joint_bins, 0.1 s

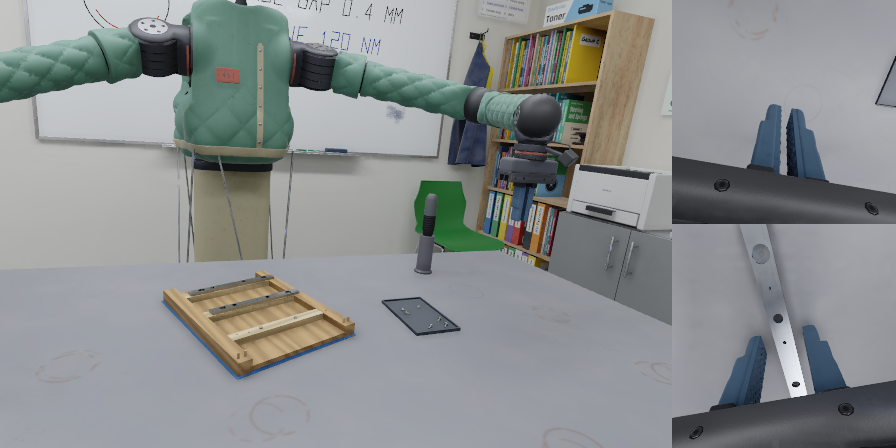R joints 50 59 -61 62 -104 75 65, 804 -732 17, 0 0 -100, -91 -42 0, 33. L joints 67 67 -73 97 80 -86 -155, 760 521 203, -1 0 -100, -7 -100 0, 7. Torso joints 755. Camera 1452 -152 362, -91 33 -23, 33 94 7

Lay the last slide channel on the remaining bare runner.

128 128 128 128 128 128 128 78 128 128 128 128 128 128 128 20 128
